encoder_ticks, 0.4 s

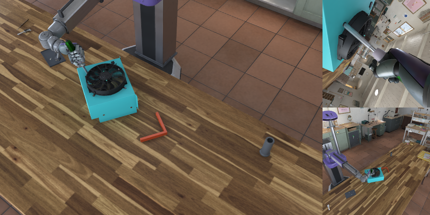R joints -5 82 248 -91 88 0, 788 291 261, 56 82 -10, -82 57 10, 0, tips 35 65 102, 19 32 75, 6 29 74, -8 27 69, -18 29 64. Torso joints 650. Base. Camera 1492 1259 1344, -51 -37 -77, -59 81 0
1991,2978,248,1016,3045,2045,0,35,65,102,19,32,75,6,29,74,-8,27,69,-18,29,64,650,0,0,2048

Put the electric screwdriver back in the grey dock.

1991,2980,246,1014,3044,2048,0,33,66,101,19,31,73,6,29,74,-8,26,68,-16,30,57,650,0,0,2048
